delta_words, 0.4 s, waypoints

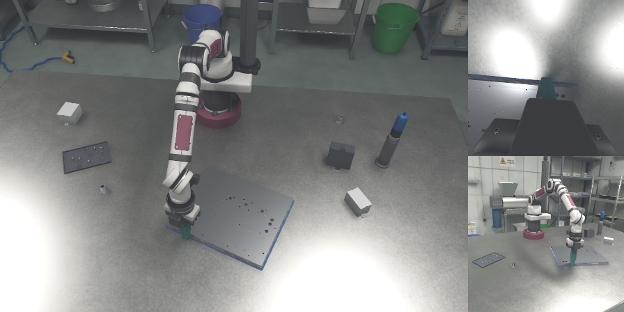R -130 943 531, -1 100 -3, -90 0 43, 0. Camera 965, 0 76 65, 100 0 0

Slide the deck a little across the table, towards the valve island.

R right 5 down 1 away 7 tipaway 1 tipright 1
